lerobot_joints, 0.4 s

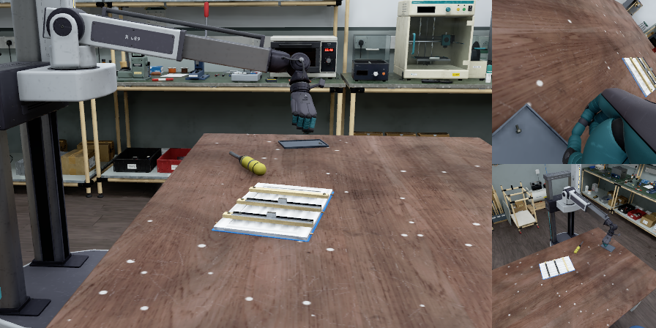R joints -7 80 254 -28 -80 83, 790 20 801, -12 13 -98, 30 -94 -16, 0, tips 18 43 103, 20 54 102, 7 32 72, -8 29 65, -17 31 58. Torso joints 645. Base. Camera 745 -1701 1165, -8 96 -26, 100 8 0
{"j1.pos": -7.4, "j2.pos": 80.0, "j3.pos": 253.9, "j4.pos": -28.4, "j5.pos": -79.8, "j6.pos": 83.0, "grip.pos": 0, "thumb_x.pos": 18.1, "thumb_y.pos": 42.6, "thumb_z.pos": 102.6, "index_x.pos": 19.7, "index_y.pos": 53.7, "index_z.pos": 102.2, "middle_x.pos": 6.8, "middle_y.pos": 32.4, "middle_z.pos": 72.1, "ring_x.pos": -7.7, "ring_y.pos": 29.2, "ring_z.pos": 64.6, "little_x.pos": -17.1, "little_y.pos": 30.7, "little_z.pos": 57.7, "t1.pos": 645.0, "forward.pos": 0.0, "left.pos": 0.0, "turn_left.pos": 0.0}

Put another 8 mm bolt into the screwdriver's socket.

{"j1.pos": -5.2, "j2.pos": 79.7, "j3.pos": 217.2, "j4.pos": -26.0, "j5.pos": -73.2, "j6.pos": 73.0, "grip.pos": 0, "thumb_x.pos": 18.2, "thumb_y.pos": 45.5, "thumb_z.pos": 100.6, "index_x.pos": 19.9, "index_y.pos": 51.3, "index_z.pos": 100.5, "middle_x.pos": 6.8, "middle_y.pos": 32.5, "middle_z.pos": 72.4, "ring_x.pos": -7.8, "ring_y.pos": 29.4, "ring_z.pos": 63.5, "little_x.pos": -16.7, "little_y.pos": 30.7, "little_z.pos": 58.7, "t1.pos": 645.0, "forward.pos": 0.0, "left.pos": 0.0, "turn_left.pos": 0.0}
